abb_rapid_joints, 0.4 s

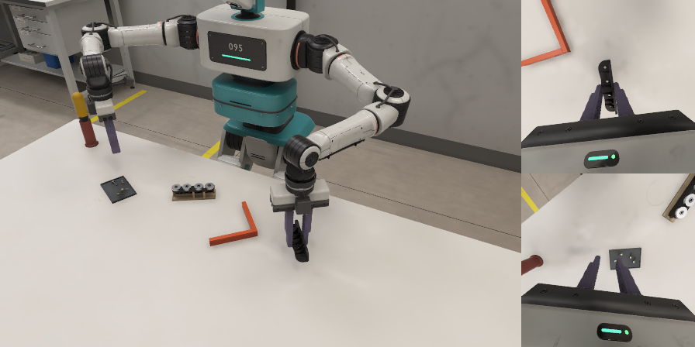R joints 90 57 -87 106 -89 92 -92, 447 -278 122, 0 0 -100, 63 78 0, 38. L joints 78 57 -80 84 -97 89 -117, 511 376 66, 0 0 -100, -60 80 0, 27. Torso joints 302. Base. Camera 1188 650 799, -71 -39 -59, -47 88 -2
T_ROB_R: MoveAbsJ [89.8,57.1,-87.2,106.1,-89.4,92.3,-91.8], vmax, fine, tool0;
T_ROB_R: g_MoveTo 38.0;
T_ROB_L: MoveAbsJ [77.9,57.0,-79.9,83.7,-96.6,89.2,-116.7], vmax, fine, tool0;
T_ROB_L: g_MoveTo 27.1;
Set_torso [302.4];
Set_base [0.0,0.0,0.0];

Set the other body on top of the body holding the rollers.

T_ROB_L: MoveAbsJ [79.0,52.2,-78.6,94.1,-96.4,93.3,-83.8], vmax, fine, tool0;
T_ROB_L: g_MoveTo 16.1;
Set_base [-0.1,0.0,0.0];
